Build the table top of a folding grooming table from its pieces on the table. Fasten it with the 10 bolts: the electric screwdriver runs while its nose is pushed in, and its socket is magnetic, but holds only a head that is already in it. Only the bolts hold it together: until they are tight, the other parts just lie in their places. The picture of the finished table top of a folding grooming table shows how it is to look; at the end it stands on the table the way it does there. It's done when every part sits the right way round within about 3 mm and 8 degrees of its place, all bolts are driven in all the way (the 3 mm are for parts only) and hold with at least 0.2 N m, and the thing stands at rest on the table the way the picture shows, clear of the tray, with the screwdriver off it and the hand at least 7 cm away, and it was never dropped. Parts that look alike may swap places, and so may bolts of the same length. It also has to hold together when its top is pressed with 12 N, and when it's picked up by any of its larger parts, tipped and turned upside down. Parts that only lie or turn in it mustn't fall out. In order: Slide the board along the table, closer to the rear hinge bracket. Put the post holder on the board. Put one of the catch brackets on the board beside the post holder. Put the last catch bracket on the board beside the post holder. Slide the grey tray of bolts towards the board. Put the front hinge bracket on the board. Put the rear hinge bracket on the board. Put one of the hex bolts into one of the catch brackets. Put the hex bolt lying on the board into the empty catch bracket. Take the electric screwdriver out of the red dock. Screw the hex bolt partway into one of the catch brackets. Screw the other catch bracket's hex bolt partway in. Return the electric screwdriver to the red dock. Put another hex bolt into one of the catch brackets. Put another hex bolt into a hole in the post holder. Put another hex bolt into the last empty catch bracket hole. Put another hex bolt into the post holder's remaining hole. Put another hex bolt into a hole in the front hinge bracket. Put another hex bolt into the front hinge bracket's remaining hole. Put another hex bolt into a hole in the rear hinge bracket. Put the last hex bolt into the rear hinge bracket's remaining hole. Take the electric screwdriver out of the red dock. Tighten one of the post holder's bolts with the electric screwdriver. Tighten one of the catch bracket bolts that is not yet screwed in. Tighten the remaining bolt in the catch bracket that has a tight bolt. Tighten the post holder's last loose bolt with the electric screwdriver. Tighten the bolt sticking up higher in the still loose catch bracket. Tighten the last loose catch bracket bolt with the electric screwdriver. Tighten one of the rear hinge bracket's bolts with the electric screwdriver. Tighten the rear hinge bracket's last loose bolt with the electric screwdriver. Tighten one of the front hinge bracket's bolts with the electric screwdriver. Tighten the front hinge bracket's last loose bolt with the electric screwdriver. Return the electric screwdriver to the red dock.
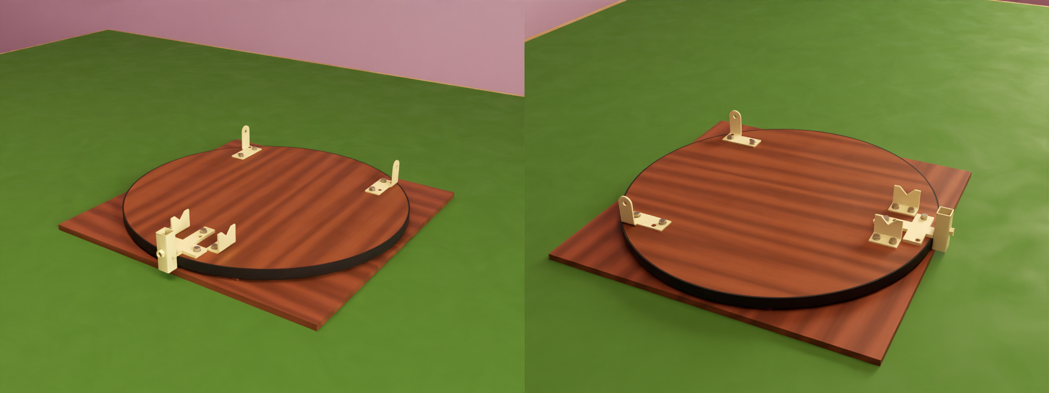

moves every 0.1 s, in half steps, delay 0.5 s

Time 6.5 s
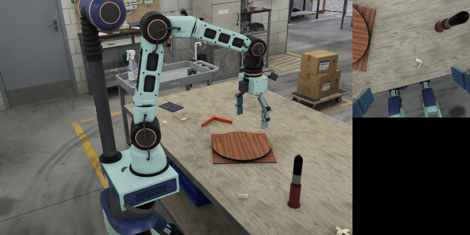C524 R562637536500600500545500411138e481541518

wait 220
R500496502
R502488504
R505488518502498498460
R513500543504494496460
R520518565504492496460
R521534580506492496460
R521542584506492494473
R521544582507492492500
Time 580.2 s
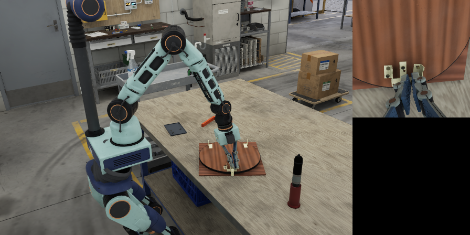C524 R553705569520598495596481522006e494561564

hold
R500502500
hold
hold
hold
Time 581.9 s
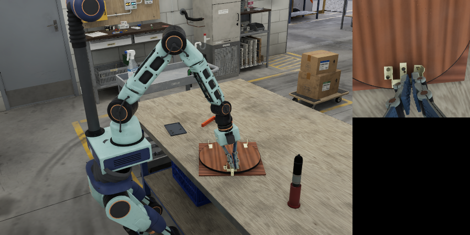C524 R553706569520598495596481522006e494561564

hold
hold
hold
hold
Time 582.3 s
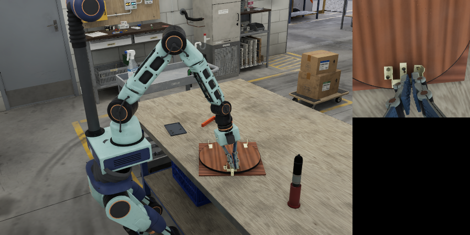C524 R553706569520598495596481522006e494561564

hold
hold
hold
hold
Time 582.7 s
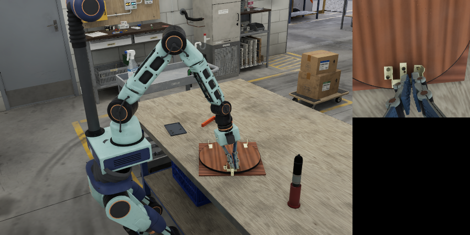C524 R553706569520598495596481522006e494561564

hold
hold
hold
hold
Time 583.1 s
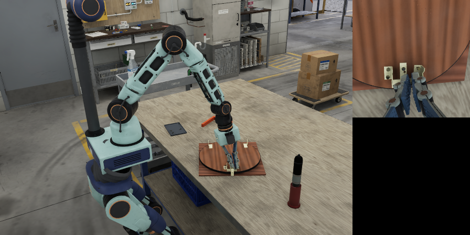C524 R553706569520598495596481522006e494561564

hold
hold
hold
hold
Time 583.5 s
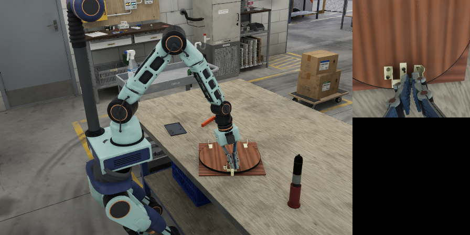C524 R553706569520598495596481522006e494561564

hold
hold
hold
hold
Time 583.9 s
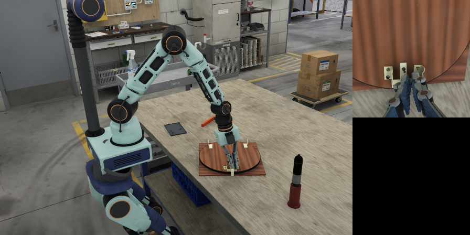C524 R553706569520598495596481522006e494561564

hold
R500500500500500500514
R500500500500500500503
hold
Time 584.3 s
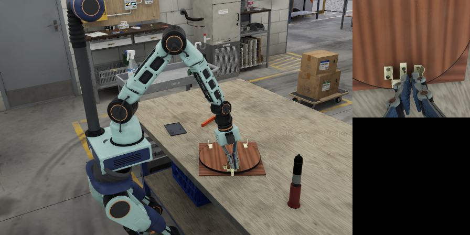C524 R553706569520598495596481522006e494561564

R500500500
R500494500
R500476500
R498460500500500500506
